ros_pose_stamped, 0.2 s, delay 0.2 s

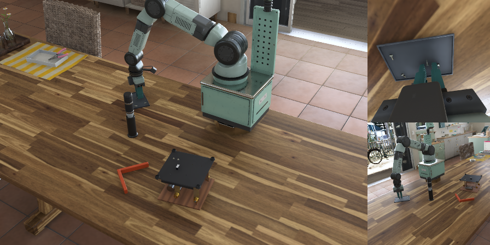R 50 -524 18, -3 2 -100, -58 -81 0, 16. Camera 1577 808 1263, -67 -47 -58, -55 83 -4
pose: {position: {x: 0.0500, y: -0.5243, z: 0.0182}, orientation: {x: -0.952, y: 0.306, z: 0.017, w: 0.004}}
gripper: {position: 0.0155}

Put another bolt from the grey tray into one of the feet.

pose: {position: {x: 0.0509, y: -0.5236, z: 0.0144}, orientation: {x: -0.952, y: 0.305, z: 0.017, w: 0.004}}
